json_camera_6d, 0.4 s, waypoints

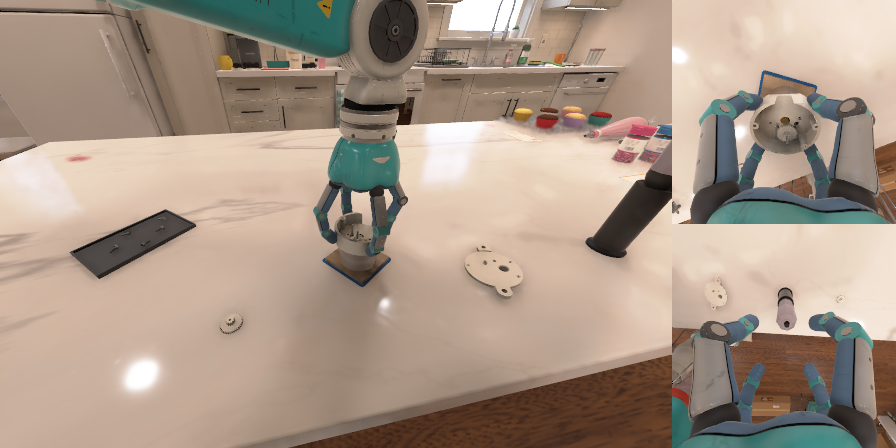R 432 -189 226, 0 82 58, 86 29 -41, 74, tips 0 -44 123, 43 0 123, 0 43 123, -43 0 123. L 32 8 335, -1 83 56, 95 -17 28, 64, tips 0 40 123, 38 0 123, 0 -37 123, -39 0 123. Base. Head -5 35. Camera 258, 0 -82 -58
{"right": {"position": [0.432, -0.189, 0.226], "rotation": [0.504, -0.498, 0.705, 0.864, 0.291, -0.412], "gripper": 0.074, "thumb": [0.000, -0.044, 0.123], "index": [0.043, 0.000, 0.123], "middle": [0.000, 0.043, 0.123], "ring": [-0.043, 0.000, 0.123]}, "left": {"position": [0.032, 0.008, 0.335], "rotation": [-0.324, -0.537, 0.779, 0.946, -0.172, 0.276], "gripper": 0.064, "thumb": [0.000, 0.040, 0.123], "index": [0.038, 0.000, 0.123], "middle": [0.000, -0.037, 0.123], "ring": [-0.039, 0.000, 0.123]}, "base": [0.000, 0.000, 0.000], "head": [-0.085, 0.612]}

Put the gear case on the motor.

{"right": {"position": [0.432, -0.189, 0.226], "rotation": [0.504, -0.499, 0.705, 0.864, 0.291, -0.412], "gripper": 0.074, "thumb": [0.000, -0.044, 0.123], "index": [0.044, 0.000, 0.123], "middle": [0.000, 0.044, 0.123], "ring": [-0.044, 0.000, 0.123]}, "left": {"position": [0.032, 0.010, 0.335], "rotation": [-0.365, -0.529, 0.766, 0.931, -0.196, 0.308], "gripper": 0.049, "thumb": [0.000, 0.028, 0.120], "index": [0.017, -0.003, 0.118], "middle": [0.004, -0.016, 0.117], "ring": [-0.020, -0.003, 0.119]}, "base": [0.000, 0.000, 0.000], "head": [-0.082, 0.612]}
